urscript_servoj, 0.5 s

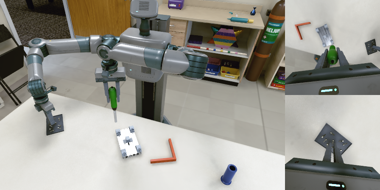R joints 96 62 -106 105 -90 79 -118, 564 -405 32, -1 0 -100, 33 94 0, 9. L joints 114 18 -89 104 -66 92 -68, 506 2 284, 0 0 -100, 43 -90 0, 36. Torso joints 590. Base. Camera 1135 379 889, -73 -27 -63, -35 94 1
servoj([1.6670, 1.0892, -1.8424, 1.8407, -1.5740, 1.3792, -2.0569]) # right
rq_move(237) # right
servoj([1.9889, 0.3069, -1.5501, 1.8074, -1.1535, 1.6121, -1.1841]) # left
rq_move(183) # left
set_torso([0.590])
set_base([0.000, 0.000, 0.0000])

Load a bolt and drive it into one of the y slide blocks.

servoj([1.6463, 1.0930, -1.8473, 1.8520, -1.5919, 1.3600, -2.0460]) # right
rq_move(236) # right
servoj([1.9897, 0.3074, -1.5489, 1.8066, -1.1520, 1.6127, -1.1848]) # left
rq_move(202) # left
set_base([0.000, 0.000, -0.0002])
